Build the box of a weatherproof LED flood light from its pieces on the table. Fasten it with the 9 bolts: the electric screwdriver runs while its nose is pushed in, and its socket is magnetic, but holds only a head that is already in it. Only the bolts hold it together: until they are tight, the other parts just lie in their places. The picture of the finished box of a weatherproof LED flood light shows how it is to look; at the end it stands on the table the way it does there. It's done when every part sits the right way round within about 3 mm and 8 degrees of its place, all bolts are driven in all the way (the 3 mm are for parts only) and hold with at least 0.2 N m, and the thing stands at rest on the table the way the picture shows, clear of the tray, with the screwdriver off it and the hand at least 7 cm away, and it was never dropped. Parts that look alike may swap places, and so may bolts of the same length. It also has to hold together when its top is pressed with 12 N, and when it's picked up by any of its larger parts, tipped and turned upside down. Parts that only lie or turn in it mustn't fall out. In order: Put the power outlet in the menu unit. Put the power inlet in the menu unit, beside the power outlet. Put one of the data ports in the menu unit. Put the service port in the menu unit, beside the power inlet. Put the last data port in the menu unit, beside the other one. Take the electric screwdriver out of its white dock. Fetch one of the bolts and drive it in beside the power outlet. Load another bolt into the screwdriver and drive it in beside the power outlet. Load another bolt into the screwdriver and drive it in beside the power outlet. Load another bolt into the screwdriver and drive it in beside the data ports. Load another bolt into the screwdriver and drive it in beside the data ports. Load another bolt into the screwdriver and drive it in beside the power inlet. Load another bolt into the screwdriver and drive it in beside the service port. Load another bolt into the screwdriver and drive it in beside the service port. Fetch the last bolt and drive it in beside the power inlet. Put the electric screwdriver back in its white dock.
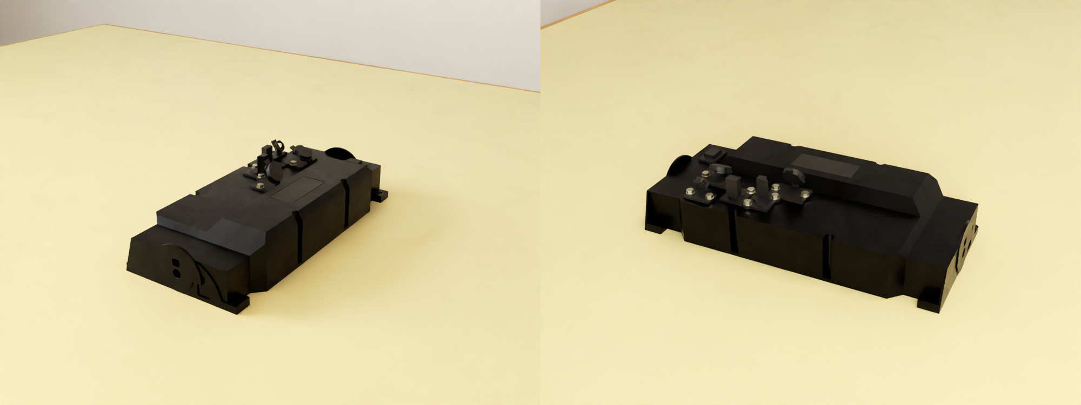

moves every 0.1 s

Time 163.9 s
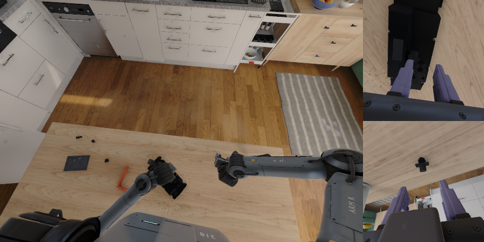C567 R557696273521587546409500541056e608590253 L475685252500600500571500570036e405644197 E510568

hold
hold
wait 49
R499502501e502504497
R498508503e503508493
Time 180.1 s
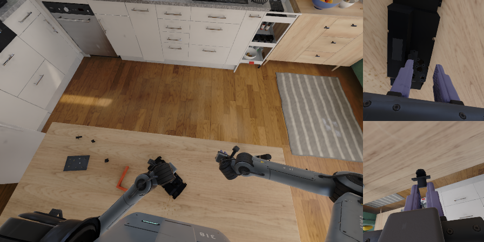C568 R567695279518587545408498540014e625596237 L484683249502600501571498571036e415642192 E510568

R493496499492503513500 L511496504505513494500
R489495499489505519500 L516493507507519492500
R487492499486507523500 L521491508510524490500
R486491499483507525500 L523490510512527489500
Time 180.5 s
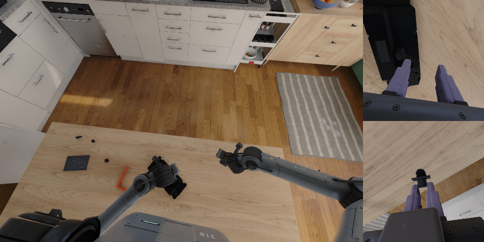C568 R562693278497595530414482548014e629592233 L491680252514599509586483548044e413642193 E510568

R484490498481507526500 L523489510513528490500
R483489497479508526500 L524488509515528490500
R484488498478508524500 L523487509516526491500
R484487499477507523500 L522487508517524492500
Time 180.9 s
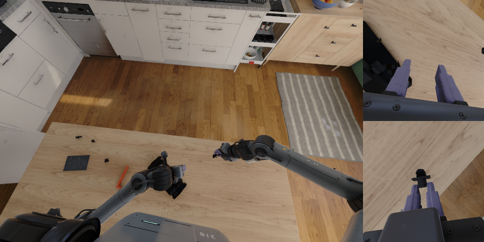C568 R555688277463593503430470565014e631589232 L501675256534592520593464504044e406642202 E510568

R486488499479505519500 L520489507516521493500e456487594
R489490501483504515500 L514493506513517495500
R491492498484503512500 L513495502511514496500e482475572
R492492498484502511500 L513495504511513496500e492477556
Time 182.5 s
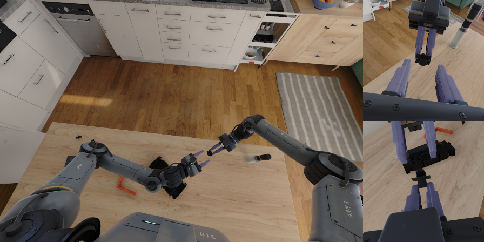C568 R543676275421540454450500587014e615597251 L534667270575550543550500413044e408629267 E510568

L507505504
hold
hold
hold
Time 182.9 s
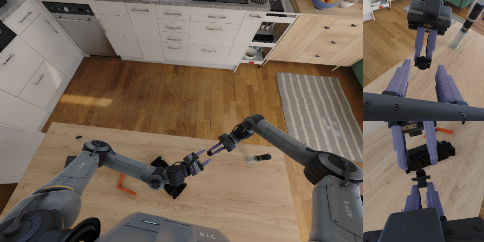C568 R543676275421540454450500587014e615597251 L535668271575551543550500413044e410629268 E510568

hold
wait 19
L503502502
L510506506
L515509510501500500500
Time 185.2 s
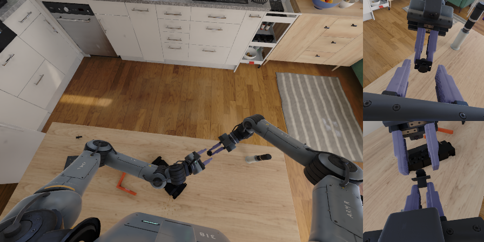C568 R543676275421540454450500587014e615597251 L538670273575551543550500413044e412629269 E510568

L512507508
L505503503
hold
hold
hold
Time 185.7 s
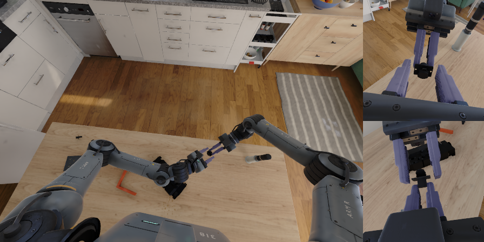C568 R543676275421540454450500587014e615597251 L540671274575550543550500413044e415630269 E510568

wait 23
L500500500500500501460
L500500500500500501460
L500500501500500500460
L500500500500500500460
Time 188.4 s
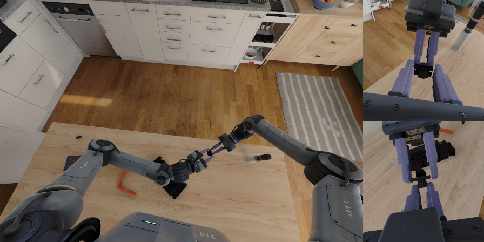C568 R543676275421540454450500587014e615597251 L540671274575551543550501413030e415630269 E510568

L500500500500499500470
L500500500
hold
R500500500500501500500
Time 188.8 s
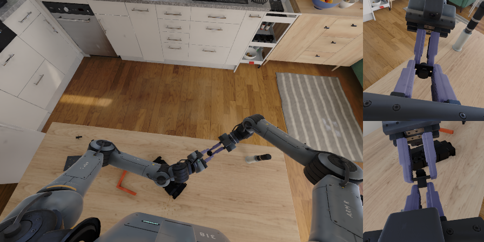C568 R543676275421540454450500586014e614597251 L540671274574551543550501413030e415630269 E510568

hold
L500500500500500500500
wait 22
R500500500500500500514
R500500500500500500510
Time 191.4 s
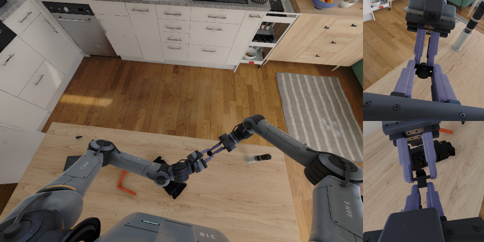C568 R543676275421540454450500587014e615597251 L540671274575551543550501413030e415630269 E510568

hold
hold
hold
hold
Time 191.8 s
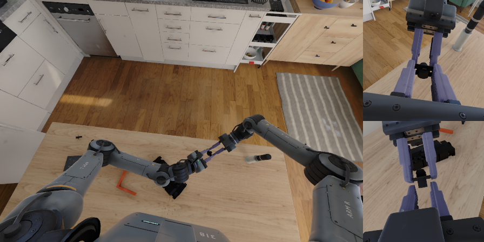C568 R543676275421540454450500587024e615597251 L540671274574551543550501413030e415630269 E510568

hold
R502499501
R504498502
R508496504
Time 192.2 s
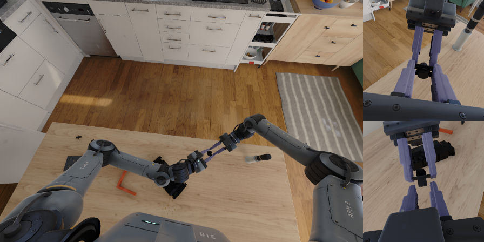C568 R544675276421540454450500587024e615597251 L540671274574551543550501413030e415630269 E510568

R512493507
R517491510
R521490513501500499500e500481511
R525491515502500495500
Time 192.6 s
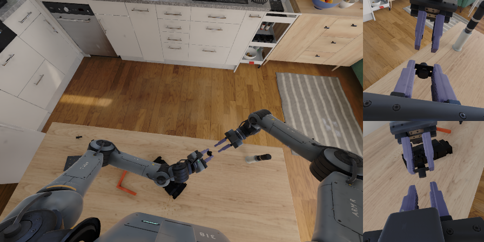C567 R544673282420542457452500588024e606594254 L532673276575551542548501412030e407632274 E510568

R527493519505500491500
R526497520508500486500
R525500522511500481500
R526503525514500476500
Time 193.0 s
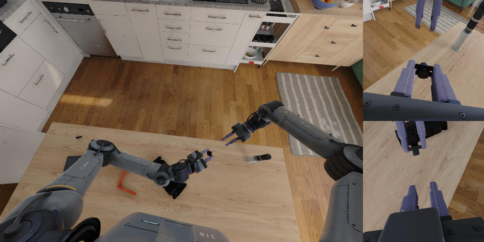C567 R556672291433565464453500588024e609585254 L532673276575551542548501412030e407632274 E510568

R526505526515500474500e509477497
R526505526515500474500 Le499502498
R525504525514500475500
R524503524514500475500
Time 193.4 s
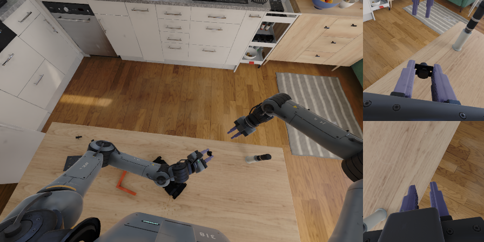C568 R575672301465592480450500587024e621575253 L540671274574551543550501413030e415630269 E510568

R523502524514500475500
R521502521513500477500
R518501518511500481500
R513501513508499487500
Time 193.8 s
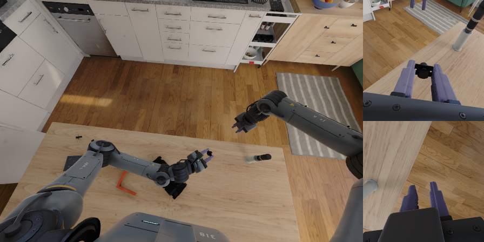C568 R584673311495600498450500587024e620571255 L540671274574551543550501413030e415630269 E510568

R508501508504500492500
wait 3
R500500500
hold
hold
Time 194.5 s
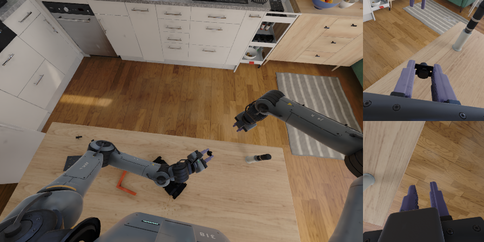C568 R586673312500600500451500587024e619571256 L540671274574551543550501413030e415630269 E510568

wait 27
L498501499499500501500
L494503496497499503500
L488507491495499506500
L481511484492498509500
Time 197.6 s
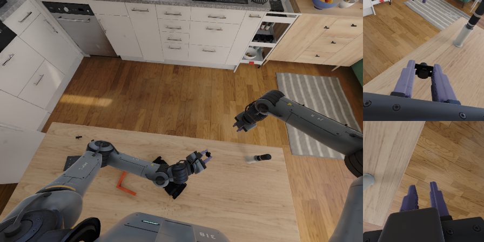C568 R586673312500600500451500587024e619571256 L538673272572556542551499414030e413630268 E510568

L474514477488497512500
L469517472486496515500
L467519469485496517500
L467518468485496518500
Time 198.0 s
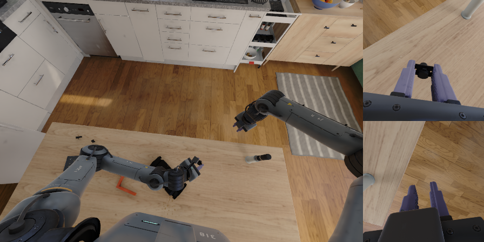C568 R586673312500600500451500587024e619571256 L525679260555577532556494417030e407632263 E510568

L467517469486496517500
L469516472488495516500
L471515474489495516500
L470515474488495516500
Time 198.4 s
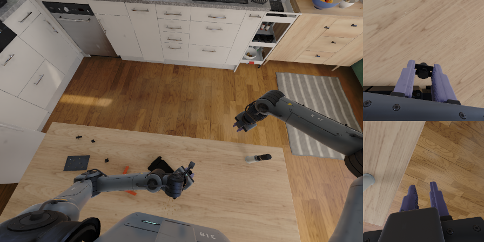C568 R586673312500600500451500587024e619571256 L512686248533593519563493423030e404642233 E510568

L465516470487495518500
L465515470488495518500
L471513474490495516500
L479510481493496513500
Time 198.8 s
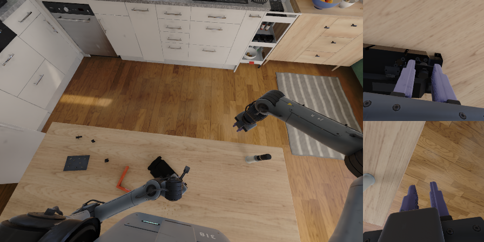C568 R586673312500600500451500587024e619570256 L498692236508600503570497429030e409644206 E510568

L486506487495497508500
L493503494497499504500
L498502497499500502500
hold
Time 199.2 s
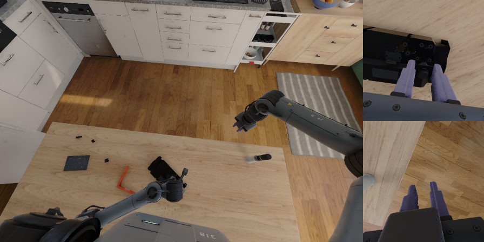C568 R586673312500600500451500587024e619571256 L494694232500600498572499430030e410643202 E510568

L500500501
hold
hold
hold
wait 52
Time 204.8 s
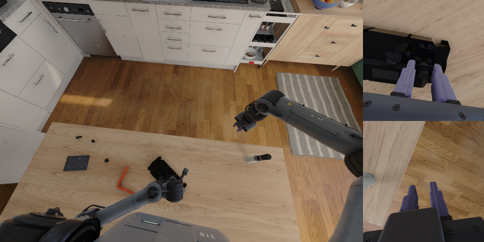C568 R586673312500600500451500587024e619571256 L494694233500600499572499430030e410643203 E510568

L501500500501500499500
L504501501503500498500
L507504503505500496500
L507507503506500495500
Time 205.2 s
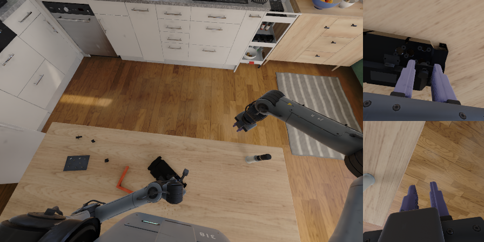C568 R586673312500600500451500587024e619571256 L496695233503600503572500430030e408644209 E510568

L503509501505501494500
L498511499504501495500
L494512497503500496500
L493510498
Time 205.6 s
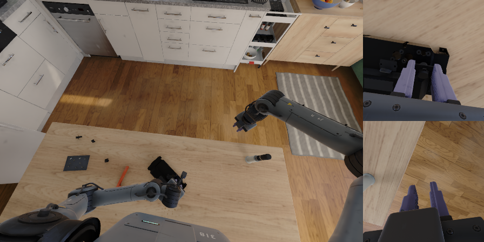C568 R586673312500600500451500587024e619571256 L495699233510599510571500430030e401641226 E510568

L495505499500499499500
hold
hold
hold
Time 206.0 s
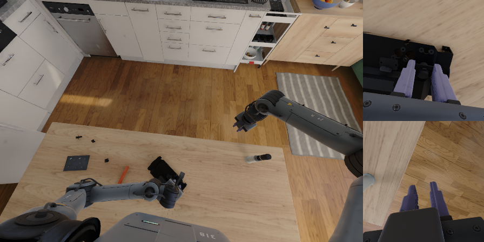C568 R586673312500600500451500587024e619571256 L494700233511599510572500430030e399640229 E510568

L500500500
hold
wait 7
L499501500500501500500
L499501499
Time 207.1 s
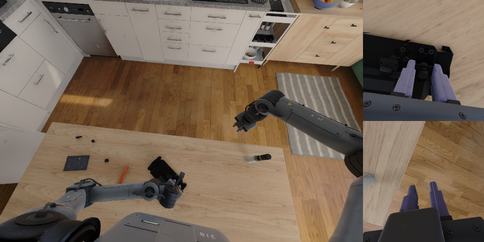C568 R586673312500600500451500587024e619571256 L494701232511599510571500430030e399640229 E510568

hold
L499501499
hold
L498500498
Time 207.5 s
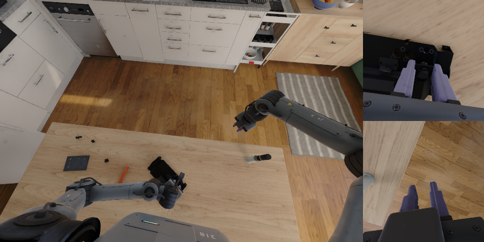C568 R586673312500600500451500587024e619571256 L494701232511599511571500430030e399640230 E510568

L499500498498500501500
L500501499497500503500
L501501500496500504500
L501502501495500505500
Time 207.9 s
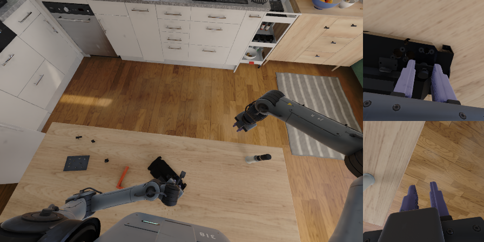C568 R586673312500600500451500587024e619571256 L494701232507600505571499430030e401642219 E510568

L501502501495499505500
L500502501495500506500
L500503501496500504500
L500504501
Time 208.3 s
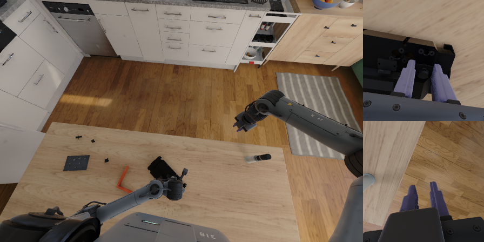C568 R586673312500600500451500587024e619570256 L494702232500600499572499430030e409644206 E510568

L500504501
L500503501
L500502501
hold
hold
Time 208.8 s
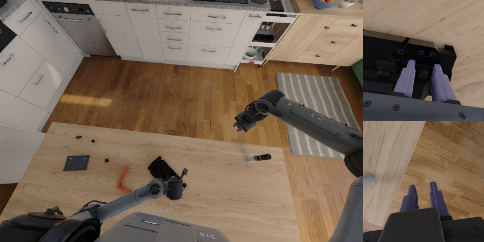C568 R586673312500600500451500587024e619570256 L494703232500600499571499430030e409644206 E510568

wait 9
L500501501500500500514
L500501501500500500506
hold
L500501501
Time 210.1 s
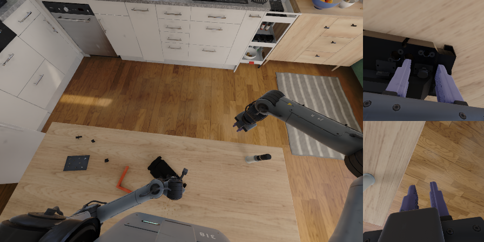C568 R586673312500600500451500587024e619570256 L494703233500600499572499430042e409644206 E510568

L500500501
L501498499
L501494499
L500488500
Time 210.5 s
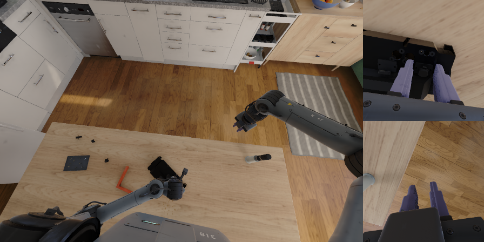C568 R586673312500600500451500587024e619571256 L494702233500600499572499430036e409644206 E510568

L500483500
L500479500
L500480500
L500486501
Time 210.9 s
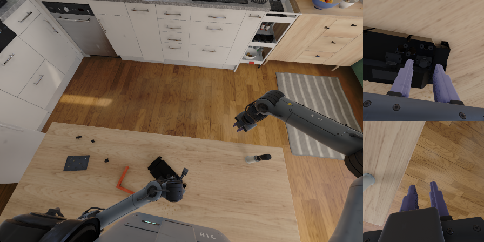C568 R586673312500600500451500587024e619570256 L494693233500600499571499430036e411643201 E510568

L500492500
L500497500
hold
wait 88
L499500500500500500519
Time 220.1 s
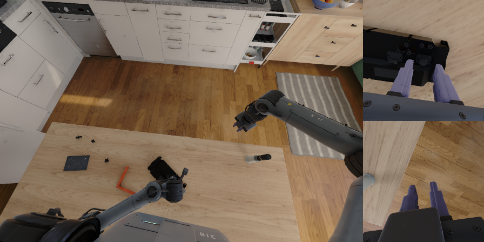C568 R586673312500600500451500587024e619571256 L494692233500600499571499430036e412643200 E510568

L494500502500497500500
L487500504500492500500
L477500506500485500500
L467500508500479501500
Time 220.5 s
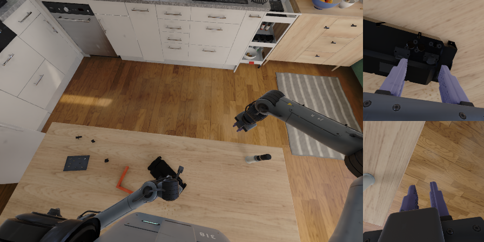C568 R586673312500600500451500587024e619571256 L488692234500600499580499440055e407641197 E510568

L458500510500474501500
L454500511500470501500
L453500513501469502500
L453500515501470502500
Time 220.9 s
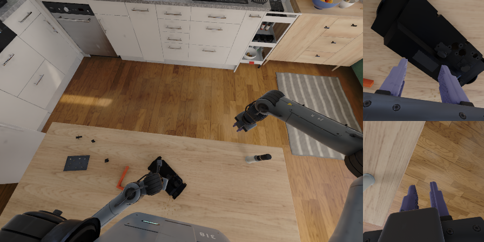C568 R586673312500600500451500587024e619571256 L469692239499600498598501479055e397632187 E510568

L452501515501470501500
L453502514501470501500
L453501515501469502500
L454499515501469502500
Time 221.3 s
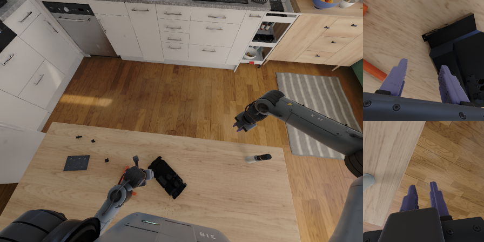C568 R586673312500600500451500587024e619570256 L448692246498600498597502525055e408625167 E510568

L455500514502471502500
L455501513502472502500
L454501514501471502500
L454501515501470502500e535517518
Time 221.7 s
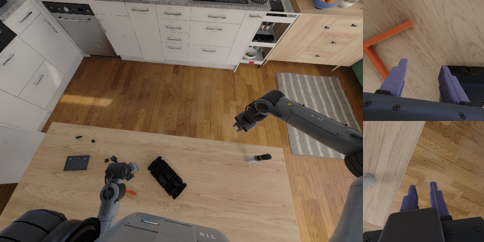C568 R586673312500600500451500587024e619571256 L430692251497600499580503560055e436627162 E510568

L454500515501470502500e513520524
L453500514501470502500e503521527
L454500515502469502500
L455500515502469502500
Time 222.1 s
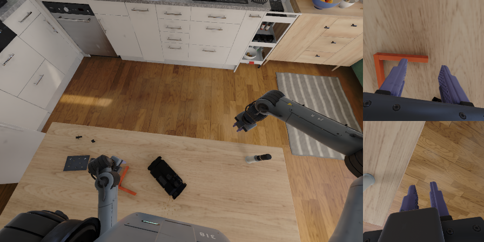C568 R586673312500600500451500587024e619570256 L407692257495600499539503592055e442636175 E510568

L454500515502470502500
L454500515502470502500
L457500514502472502500
L462500512501476502500
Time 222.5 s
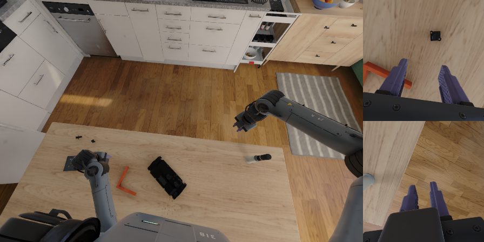C568 R586673312500600500451500587024e619570256 L387692263493600499495500600055e438643189 E510568

L472500508501483501500
L483500504501490501500
L493500502500495500500
hold
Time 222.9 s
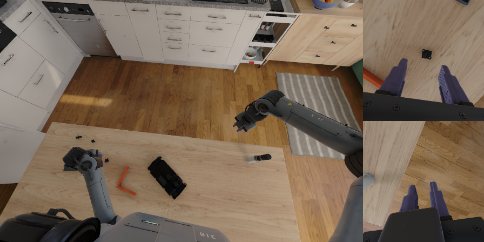C568 R586673312500600500451500587024e619570256 L379692266492600499477499597055e434645195 E510568

hold
hold
hold
hold
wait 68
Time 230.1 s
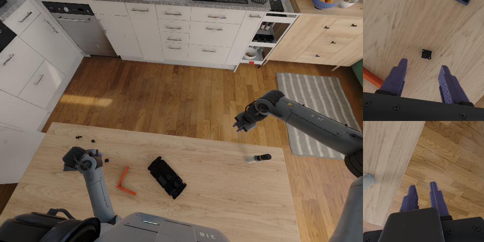C568 R586673312500600500451500587024e619570256 L379692266492600499477500597055e433645195 E510568

L499504500
L498517501500499501500
L499533502500498501500
L502539501
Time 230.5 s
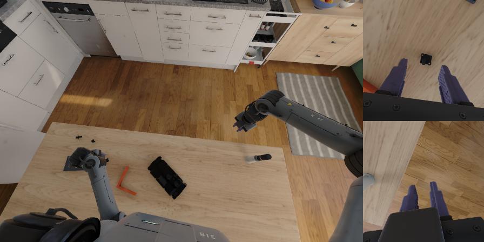C568 R586673312500600500451500587024e619570256 L378702266492600498475500597055e437646198 E510568

L504529501500499500500
L502513500
L500503500
L500500500
